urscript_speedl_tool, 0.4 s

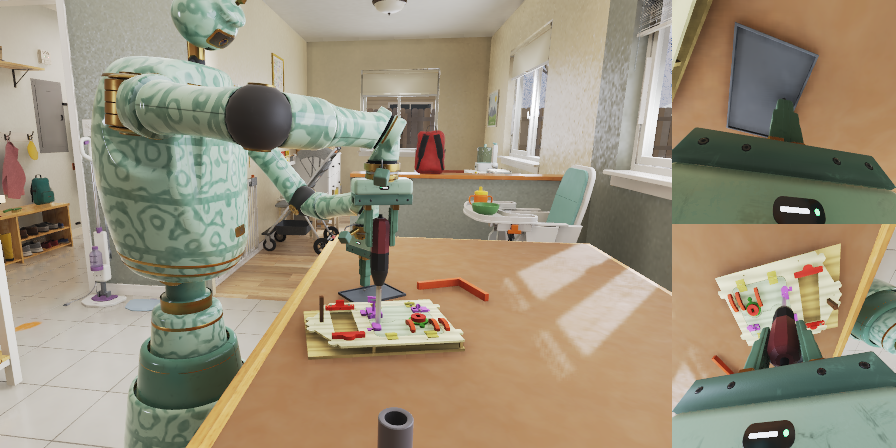R 88 206 842, 0 100 1, -99 0 -12, 34. L 77 379 1098, 0 100 0, -57 0 82, 0. Base. Camera 410, 0 20 98, 100 0 0

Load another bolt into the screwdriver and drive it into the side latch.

speedl(in_tool([0.000, 0.000, 0.000, 0.00, 0.00, 0.00]), a=5) # right
rq_move(198) # right
speedl(in_tool([0.004, 0.002, 0.016, 0.00, 0.00, -0.02]), a=5) # left
rq_move(255) # left
set_base([0.000, 0.000, 0.000])
